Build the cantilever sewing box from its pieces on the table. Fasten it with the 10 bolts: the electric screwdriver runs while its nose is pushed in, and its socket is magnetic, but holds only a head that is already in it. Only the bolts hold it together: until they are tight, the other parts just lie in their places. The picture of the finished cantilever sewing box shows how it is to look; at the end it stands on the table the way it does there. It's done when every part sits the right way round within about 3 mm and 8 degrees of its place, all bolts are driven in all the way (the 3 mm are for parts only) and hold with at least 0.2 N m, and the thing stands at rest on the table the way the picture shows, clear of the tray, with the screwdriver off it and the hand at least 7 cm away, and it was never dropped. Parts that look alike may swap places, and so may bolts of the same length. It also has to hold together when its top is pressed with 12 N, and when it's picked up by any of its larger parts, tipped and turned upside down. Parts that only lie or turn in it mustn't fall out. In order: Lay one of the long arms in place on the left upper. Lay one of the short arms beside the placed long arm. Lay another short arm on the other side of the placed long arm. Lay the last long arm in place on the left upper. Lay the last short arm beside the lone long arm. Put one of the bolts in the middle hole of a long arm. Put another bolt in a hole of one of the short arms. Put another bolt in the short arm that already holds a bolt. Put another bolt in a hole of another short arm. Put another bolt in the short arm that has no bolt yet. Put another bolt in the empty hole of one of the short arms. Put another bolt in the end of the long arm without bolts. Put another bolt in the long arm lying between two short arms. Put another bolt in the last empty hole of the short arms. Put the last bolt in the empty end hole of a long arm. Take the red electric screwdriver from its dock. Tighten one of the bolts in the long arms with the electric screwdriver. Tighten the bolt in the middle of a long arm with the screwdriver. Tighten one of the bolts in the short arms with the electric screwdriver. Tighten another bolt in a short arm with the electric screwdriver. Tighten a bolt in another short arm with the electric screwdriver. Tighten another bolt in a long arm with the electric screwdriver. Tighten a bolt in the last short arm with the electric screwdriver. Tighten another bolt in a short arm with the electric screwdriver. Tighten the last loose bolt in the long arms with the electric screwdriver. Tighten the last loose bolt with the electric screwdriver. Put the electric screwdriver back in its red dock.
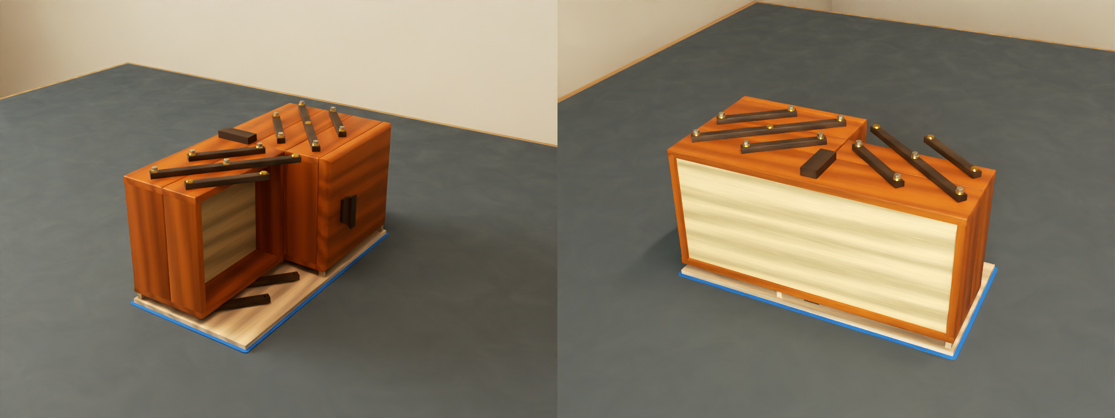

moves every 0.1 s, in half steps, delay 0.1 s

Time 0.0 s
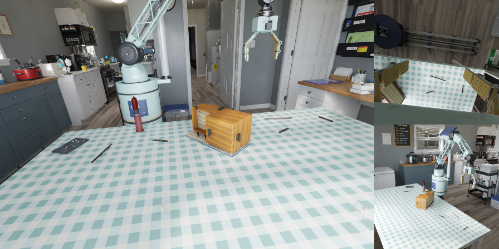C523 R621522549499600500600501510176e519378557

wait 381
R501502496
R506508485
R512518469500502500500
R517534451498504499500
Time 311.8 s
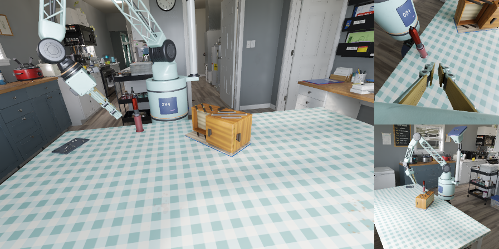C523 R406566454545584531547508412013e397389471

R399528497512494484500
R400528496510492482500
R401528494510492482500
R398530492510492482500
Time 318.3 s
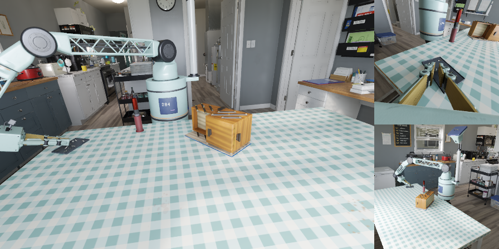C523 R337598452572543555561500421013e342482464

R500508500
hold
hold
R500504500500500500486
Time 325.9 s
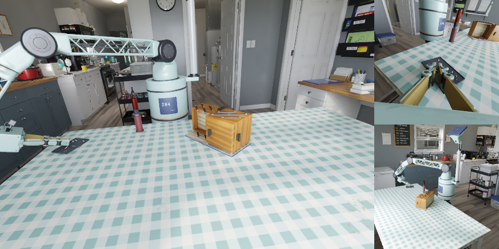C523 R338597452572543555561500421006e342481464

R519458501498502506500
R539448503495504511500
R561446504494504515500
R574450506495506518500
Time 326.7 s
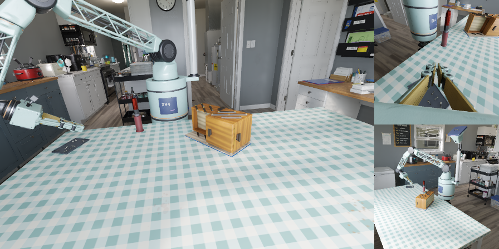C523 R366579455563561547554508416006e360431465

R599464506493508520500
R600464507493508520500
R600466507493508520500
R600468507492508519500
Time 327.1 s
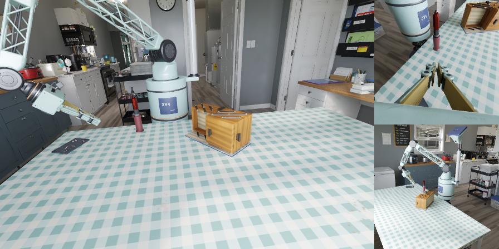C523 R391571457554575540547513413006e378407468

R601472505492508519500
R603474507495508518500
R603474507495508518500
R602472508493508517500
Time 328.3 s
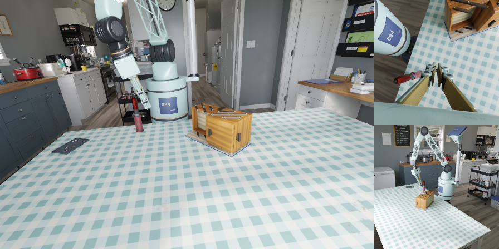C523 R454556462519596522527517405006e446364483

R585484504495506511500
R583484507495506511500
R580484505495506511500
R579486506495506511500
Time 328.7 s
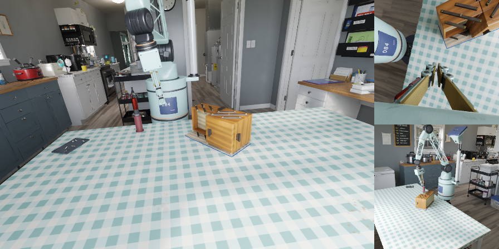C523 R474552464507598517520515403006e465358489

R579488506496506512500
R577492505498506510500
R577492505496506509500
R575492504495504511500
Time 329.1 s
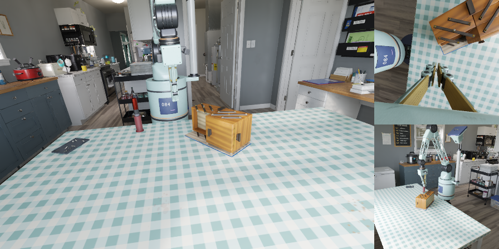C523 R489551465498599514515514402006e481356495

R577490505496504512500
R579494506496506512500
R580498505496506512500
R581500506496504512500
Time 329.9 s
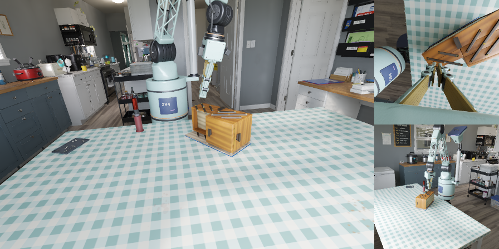C523 R525550468475596508504509401006e516361502

R557530503498504506500
R529534501499502502500
R508530499
R500520500
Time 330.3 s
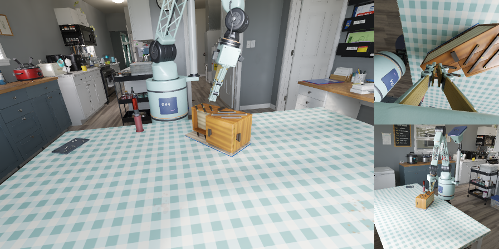C523 R533557469471595507503508400006e526368499

R497512500
hold
hold
hold
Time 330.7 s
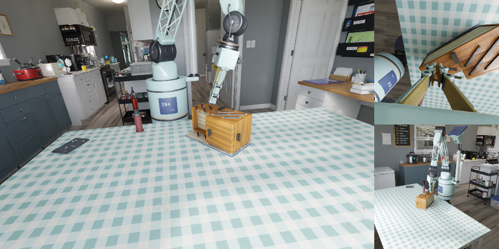C523 R533558469472596507503508400006e526368498

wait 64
R502502501498500499500
R502504501
hold
hold
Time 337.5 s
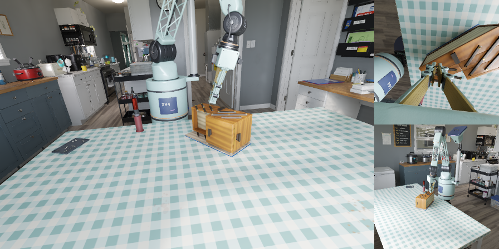C523 R533558469472596506503507400006e527368498

hold
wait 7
R500502500
R500508500
R500512500
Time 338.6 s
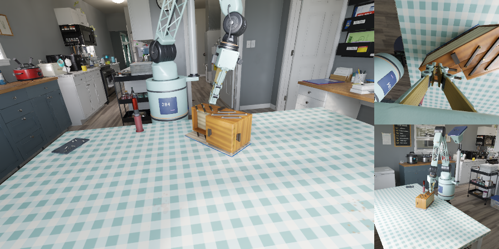C523 R533559469472596506503507400006e527369498

R500508500
hold
hold
hold
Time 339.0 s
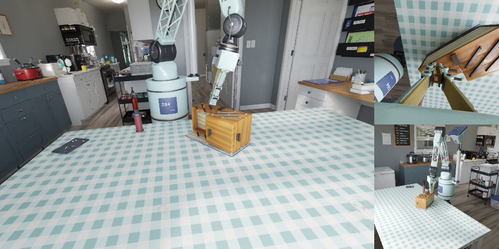C523 R533560469472596506503507400006e527369497

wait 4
R500502500
R500504500
R500506500
hold
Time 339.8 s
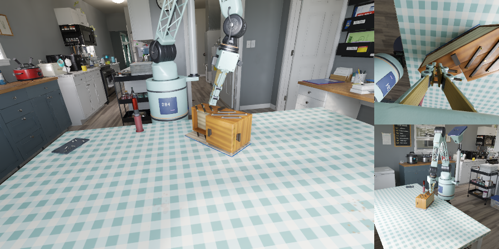C523 R533561469472596506503507400006e528370497

hold
R500502500500500500515
R500502500500500500507
hold
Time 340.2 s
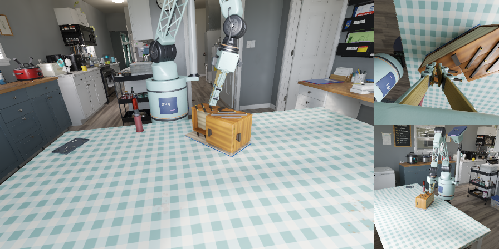C523 R533561469472596506503507400020e528370497

hold
hold
hold
hold
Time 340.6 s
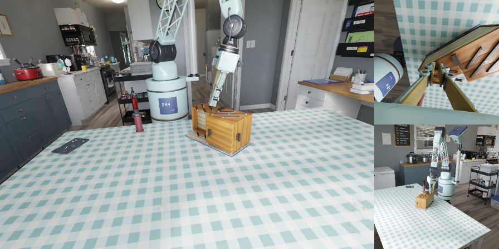C523 R533561469472596506503507400013e528370497

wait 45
R500498500
R500494500
R498488499
R496478499
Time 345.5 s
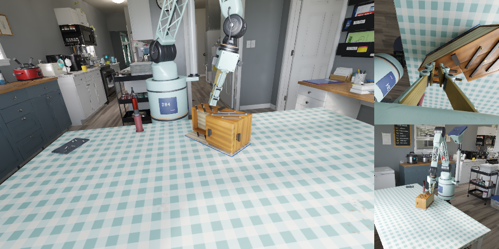C523 R532559469472596506503507400013e527369497

R488470496500500497500
R466468486499502492500
R442472479496504488500
R424482476496504485500
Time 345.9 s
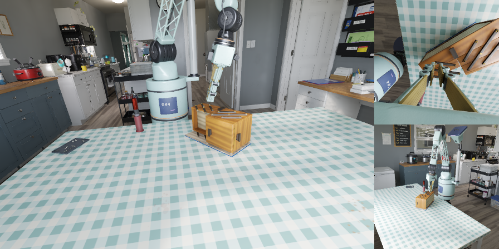C523 R525553466478597505502505400013e516363500

R418490477497506483500
R416496477497506483500
R419498482496504485500
R422500486495504487500
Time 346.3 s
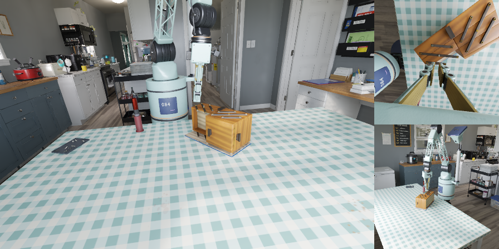C523 R506552461494600503498503400013e497358498

R426504487494504488500
R429504489495504489500
R435504491497504490500
R441506490497504490500
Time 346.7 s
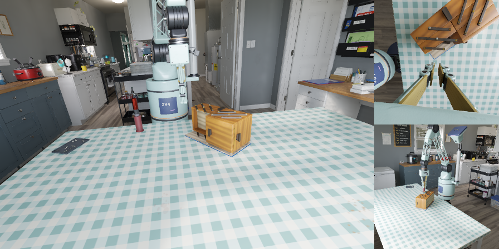C523 R492553458503600501495501400013e481357495

R446506494497504490500
R447506495497502493500
R449506493497502493500
R449508496497504493500
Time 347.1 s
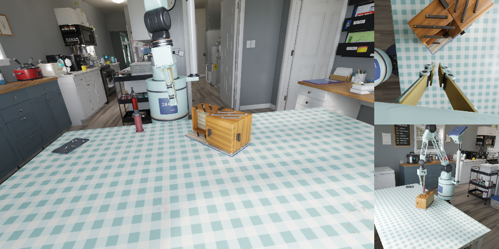C523 R479554456512599498492499400013e469357492

R448508498497504493500
R445510498497502490500
R436512497496502488500
R431512493496504488497
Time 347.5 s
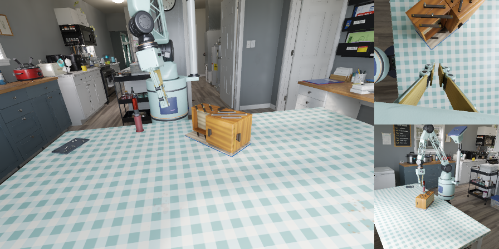C523 R466556455521598496490498401013e454359489

R432512496496504488500
R429514497496504488500
R426514497496506488500
R426514497498506486500
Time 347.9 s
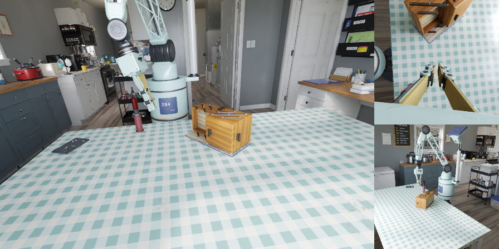C523 R452559454531595492487496401010e435363486

R426514497498504486500
R422516499498504486500
R420516500498504486500
R417516500496506485500
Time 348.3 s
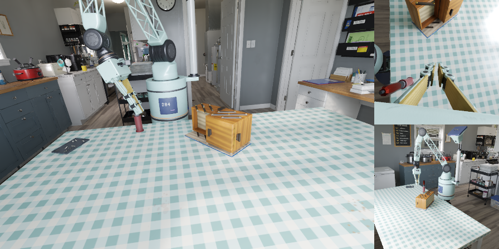C523 R433562454543589489483496402010e413370486

R412518499496506485500
R410520503494506484500
R406522505495506482500
R401526506497506480500
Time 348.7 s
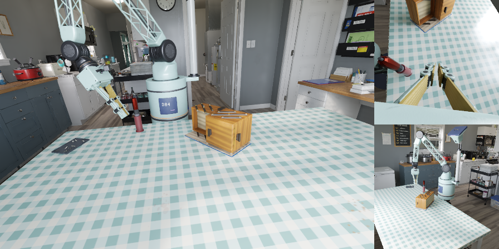C523 R415566454554583484478495402010e388381488

R401526506497506480500
R401528506495508479500
R399528507495508479500
R398530509495508479500
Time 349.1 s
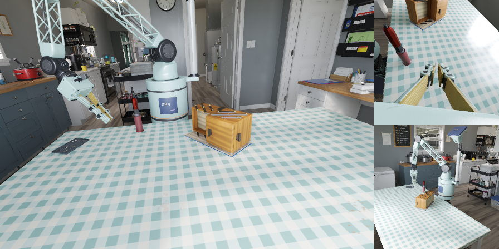C523 R393572456566572479473497404010e363397494

R401530511494506481500
R402532514494506481500
R402534517495508479500
R404538518495508479500
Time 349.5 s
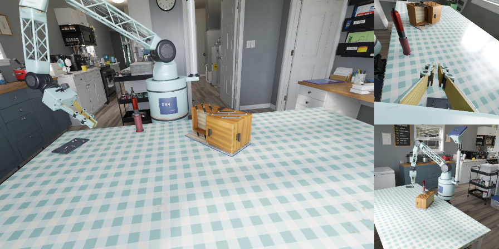C523 R371578459576560474469498405010e342417502

R407542520495508479500
R411546523495508479500
R423552522495508482500
R443556519495508487500
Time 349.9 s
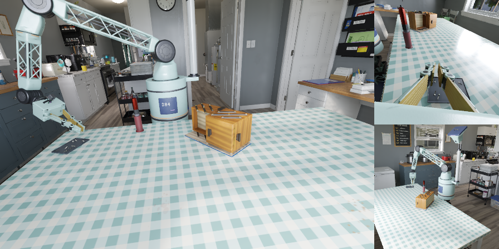C523 R351588464583546469465501406010e324440510

R468550511496506492500
R488536504
R501520498
hold
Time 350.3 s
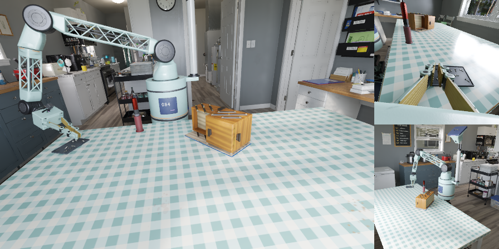C523 R346596466584542466463500407010e319452513

hold
hold
R500500497500500500500
hold
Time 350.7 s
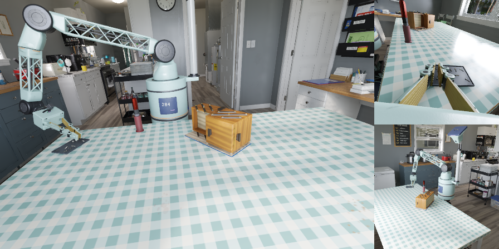C523 R347596466584542466462500407010e319452513

hold
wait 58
R502500501
R506502499
R510502497
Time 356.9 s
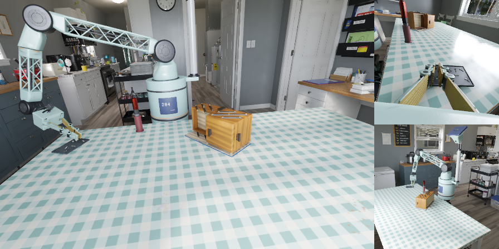C523 R347596466584542466462500407010e319452512

R515504493
R516506494
R516506494
R512506496
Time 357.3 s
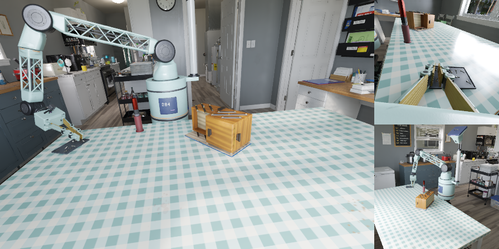C523 R350597465584542466462500407010e320452511

R508504496
R505504496
R502506497
R500508500
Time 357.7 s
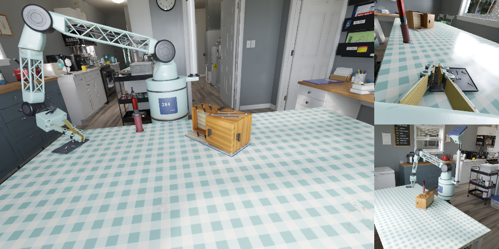C523 R352599464584542466462500407010e320453510

hold
hold
R500502500502500501495
R500502500502500501495
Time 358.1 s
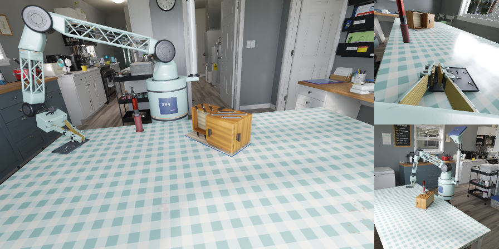C523 R352599464584542466462500407009e320453510

R500502500502500501495
hold
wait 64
R500498500
R500492500
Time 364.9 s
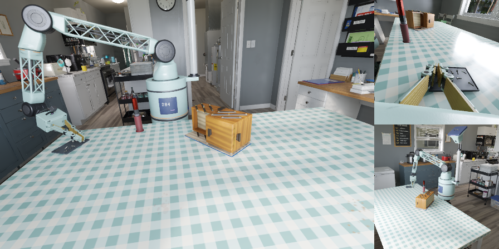C523 R352599464584543466462501407006e320452510

R502478501499500502500
R503466500499498504500
R516448492501496508500
R533436481501496513500
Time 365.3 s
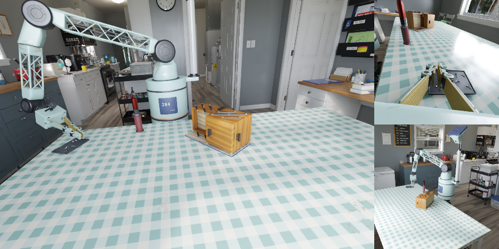C523 R353591463583545467463499407006e323443509

R554434475503494517500
R568438472503492520500
R581444469502490521500
R584450471502490521500
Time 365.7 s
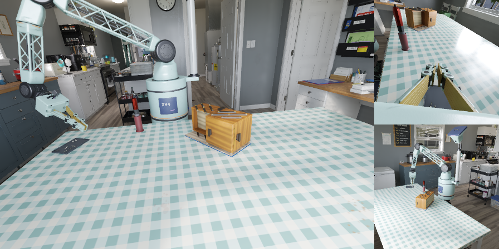C523 R370577456575559471468495405006e340419502

R590456473502490521500
R596460475502490521500
R598462476502492521500
R597466478502492521500
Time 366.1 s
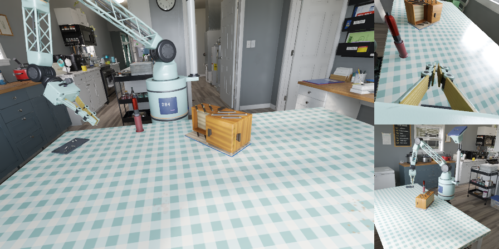C523 R388569451567570476474492404006e362398495

R597468480502492521500
R597470480503492520500
R599472481503492520500
R599472484502492521500
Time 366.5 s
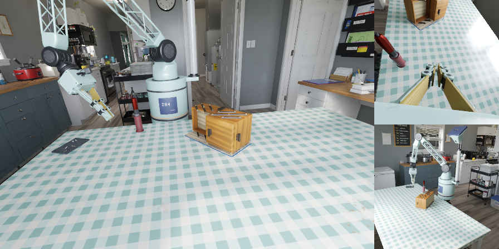C523 R410563447555581481481490402006e387381489

R597474487502492521500
R595478491502492518500
R589482492501492516500
R586482492501492516500
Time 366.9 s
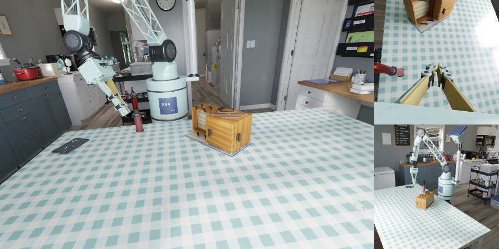C523 R431558445542589485488489401006e412369487

R585482494501494516500
R582484494501494516500
R579484495501494516500
R577484495500494514500
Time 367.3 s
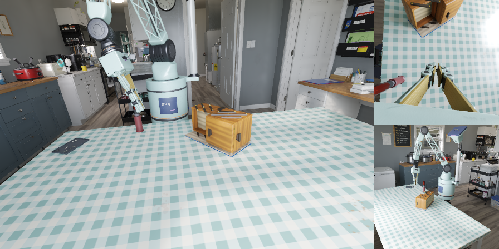C523 R449554444530595488494489401006e435362488

R576486497501494513500
R573488497501494513500
R573488497501494513500
R572488499501494513500
